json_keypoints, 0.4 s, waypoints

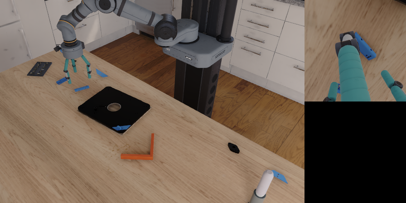R 509 -361 822, -1 0 -100, 35 94 0, 108. Base. Camera 1124 755 1651, -56 -52 -64, -68 74 0
{"arm": {"points": [509.2, -360.2, 942.4, 486.4, -420.6, 822.7, 530.8, -300.6, 822.1]}, "base": [0.0, 0.0, 0.000]}

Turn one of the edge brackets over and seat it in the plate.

{"arm": {"points": [509.5, -360.4, 890.6, 486.0, -420.4, 770.8, 531.4, -300.8, 770.4]}}
